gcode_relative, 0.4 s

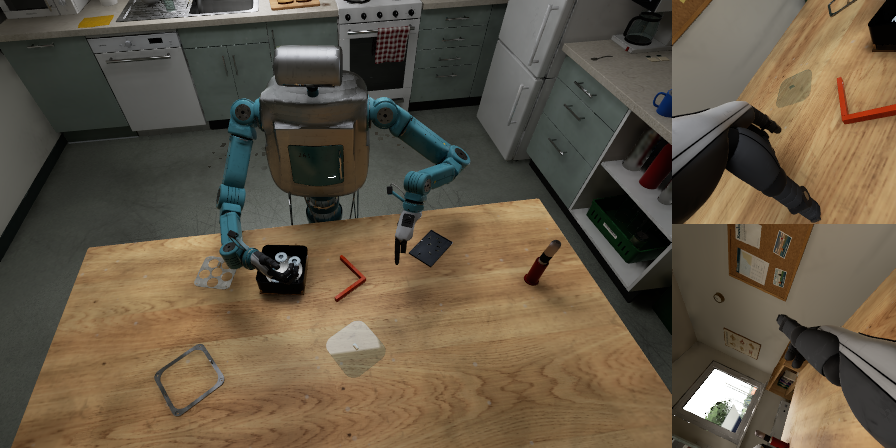R 615 -32 1036, -24 91 35, 96 28 -6, 0, tips 65 96 80, 23 80 105, 5 84 111. L 479 288 899, 0 0 -100, -96 26 0, 72, tips 15 12 123, 15 -105 124, 7 -44 74. Base. Camera 1272 125 1902, -67 -4 -75, -3 100 -3

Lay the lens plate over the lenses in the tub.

T2 G91 G1 X0.0 Y0.0 Z0.0 A0.0 B0.0 C0.0 S72.0
M100 (base) -37.6 -101.1 -7.6
